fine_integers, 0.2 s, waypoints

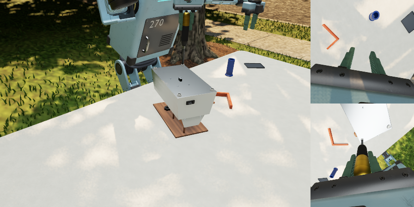R 359 -117 364, -1 1 -100, -59 -81 0, 31. L 437 288 318, -2 0 -100, 19 98 -1, 40. Base. Camera 1072 -947 620, -63 59 -51, 67 74 1
35916,-11729,36440,-29836,9735,223,3097,43681,28770,31811,-3030,-31089,70,4030,0,0,0

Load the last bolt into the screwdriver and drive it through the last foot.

35917,-11724,35984,-29892,9591,190,9,43672,28733,31842,-3182,-31183,126,4030,-6,62,0
